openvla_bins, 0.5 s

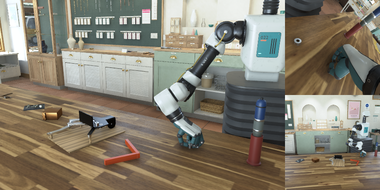R 192 213 1003, 0 96 27, 95 8 -30, 4, tips 18 32 107, 18 59 108, 7 44 64, -10 42 57, -21 41 52. Base. Camera 474, 0 -96 -27

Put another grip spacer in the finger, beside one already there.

127 113 124 129 129 128 0 128 128 128 128 128 128 128 128 128 128 128 128 128 128 128 128 128 128
